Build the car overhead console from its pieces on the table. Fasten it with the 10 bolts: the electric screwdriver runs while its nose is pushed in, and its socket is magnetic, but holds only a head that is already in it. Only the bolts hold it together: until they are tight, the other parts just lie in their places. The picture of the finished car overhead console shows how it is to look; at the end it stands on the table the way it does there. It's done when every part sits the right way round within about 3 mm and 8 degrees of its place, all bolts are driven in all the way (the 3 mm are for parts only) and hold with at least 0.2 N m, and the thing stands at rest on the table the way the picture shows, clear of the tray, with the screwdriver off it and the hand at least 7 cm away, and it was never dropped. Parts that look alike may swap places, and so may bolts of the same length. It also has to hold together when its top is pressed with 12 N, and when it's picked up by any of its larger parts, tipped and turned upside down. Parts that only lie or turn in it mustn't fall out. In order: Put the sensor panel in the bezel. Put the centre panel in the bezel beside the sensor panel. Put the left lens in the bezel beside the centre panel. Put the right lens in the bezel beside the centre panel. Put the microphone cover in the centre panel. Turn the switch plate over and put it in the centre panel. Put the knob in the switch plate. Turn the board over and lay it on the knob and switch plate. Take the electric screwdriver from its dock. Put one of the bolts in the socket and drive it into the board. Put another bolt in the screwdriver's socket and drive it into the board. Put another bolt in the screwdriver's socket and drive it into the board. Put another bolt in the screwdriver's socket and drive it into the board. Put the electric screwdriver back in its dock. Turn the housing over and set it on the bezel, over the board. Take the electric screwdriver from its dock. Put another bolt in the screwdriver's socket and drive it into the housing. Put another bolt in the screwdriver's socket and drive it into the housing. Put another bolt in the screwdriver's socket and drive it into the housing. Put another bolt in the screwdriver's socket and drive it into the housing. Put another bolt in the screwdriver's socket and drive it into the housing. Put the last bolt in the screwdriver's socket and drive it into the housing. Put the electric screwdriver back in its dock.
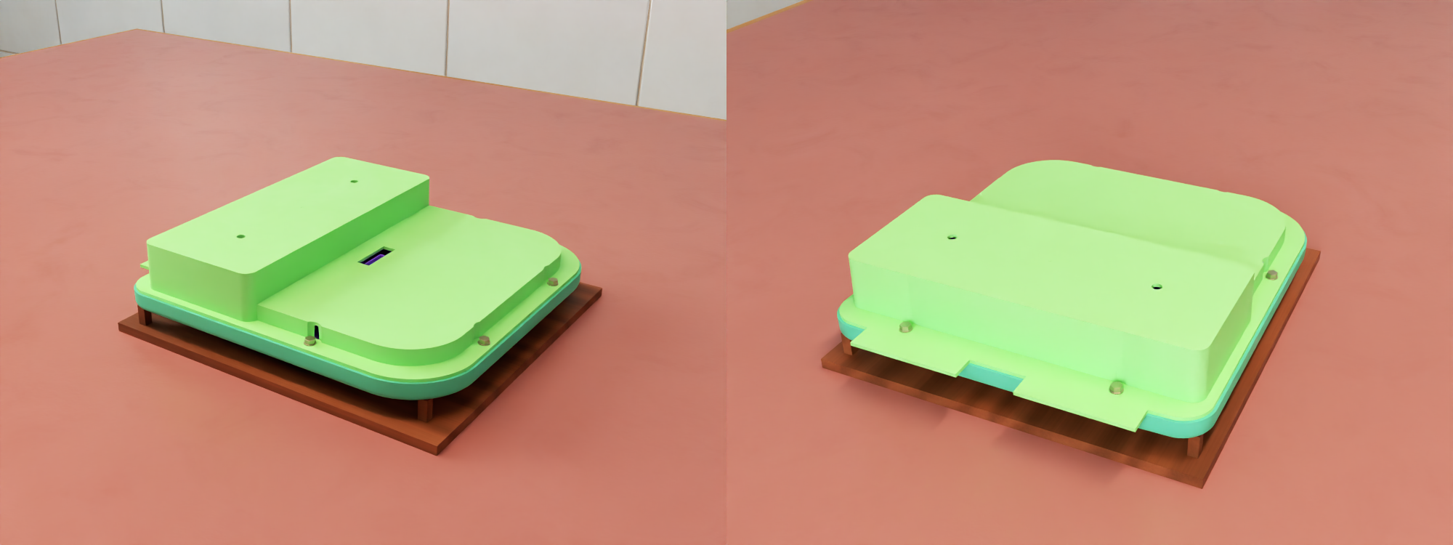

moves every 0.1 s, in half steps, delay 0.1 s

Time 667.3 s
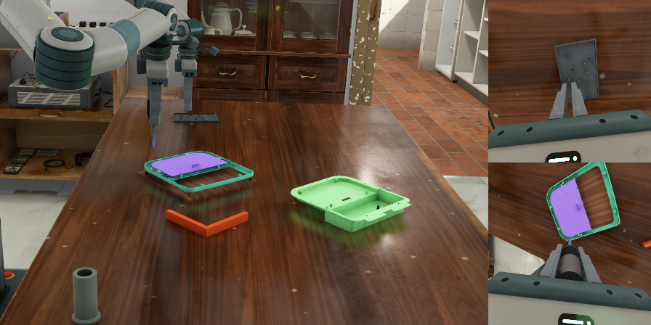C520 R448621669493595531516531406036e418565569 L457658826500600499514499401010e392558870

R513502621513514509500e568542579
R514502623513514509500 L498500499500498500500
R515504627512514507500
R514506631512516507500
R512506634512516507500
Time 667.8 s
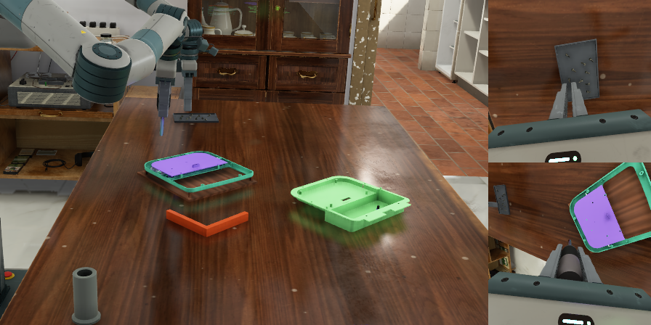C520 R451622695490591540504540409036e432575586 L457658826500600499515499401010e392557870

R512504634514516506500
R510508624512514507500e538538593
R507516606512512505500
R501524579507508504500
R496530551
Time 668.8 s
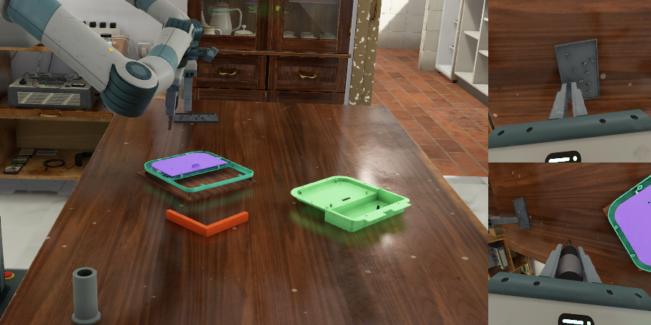C520 R453630727490587549491548413036e441589612 L457658826500600499515499401010e392557870

hold
R498498499
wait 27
L499498498
L499506496
L501514496
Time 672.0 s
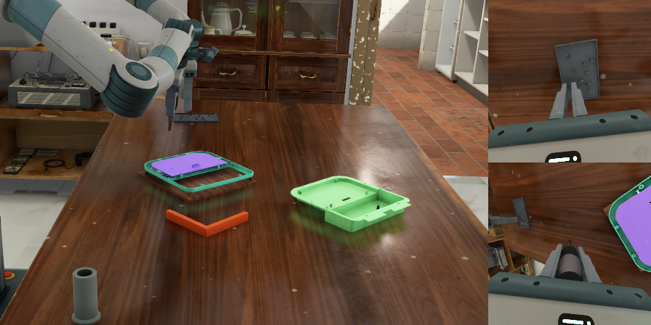C520 R453631727490587549491548413036e441589613 L457658826500600499515499401010e392557870

L501520496
L500518500
L500516500
L498512501
L498508499
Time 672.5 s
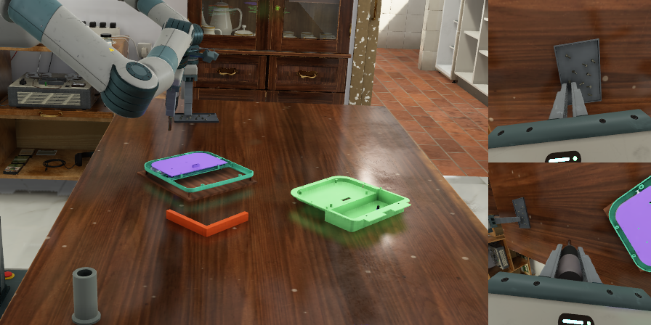C520 R453631727490587549491548413036e441589613 L458662826500600499515499401010e393559869

hold
L498500499
L498500499502500499497
hold
hold
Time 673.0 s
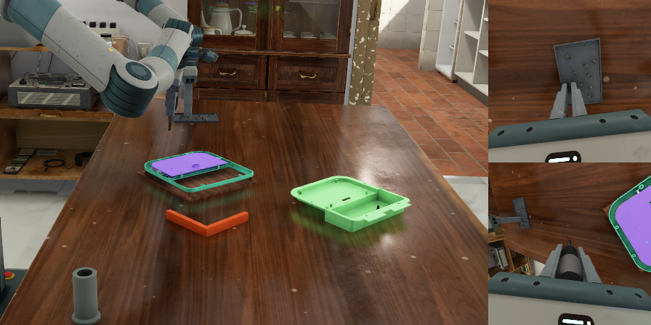C520 R453631727490587549491548413036e441589613 L457663826500600500515500401003e393560869

hold
L497500497500500500497
hold
hold
hold
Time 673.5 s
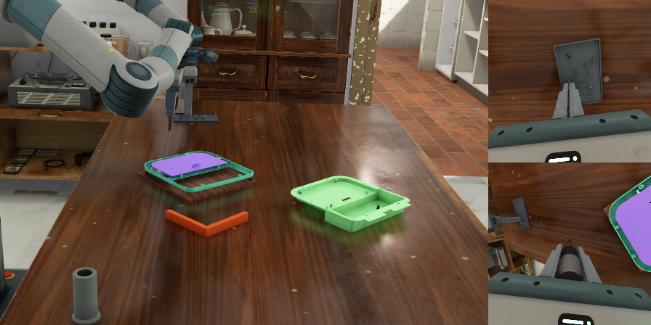C520 R453631727490587549491548413036e441589613 L457663826500600500515500401002e393560869

L497498497
L496480495498502501500
L496460487496506499500
L497454453488524493500
L494464412477544486500
L490478376470562481500
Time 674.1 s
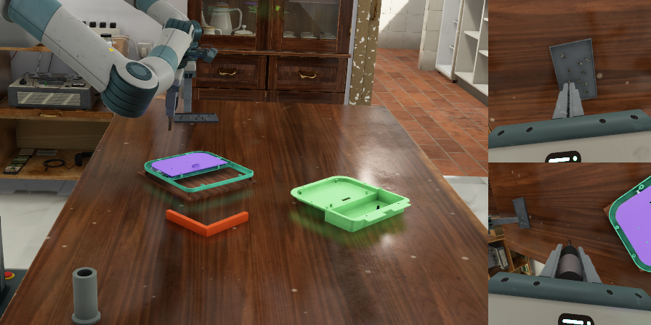C520 R453631727490587549491548413036e441589613 L457658822502600496508496400002e392558870

L485488359467570478500
L486492352466572476500
L485496350466572474500e514522490
L486494352465572470500
L486492354466570466500
